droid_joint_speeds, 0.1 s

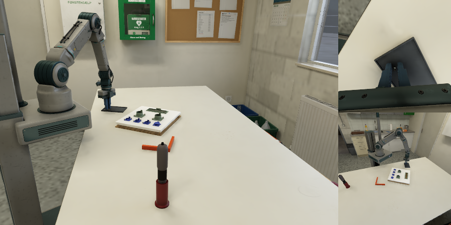R joints -32 50 5 107 -11 23 -60, 452 289 21, 0 0 -100, 96 27 0, 12. Torso joints 547. Base. Camera -253 -1186 569, 60 72 -34, 77 -64 2

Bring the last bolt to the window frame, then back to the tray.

[-0.32, -0.09, -0.24, -0.05, -0.07, 0.23, 0.22, 0.89, 0.000, 0.000, 0.000, 0.00]
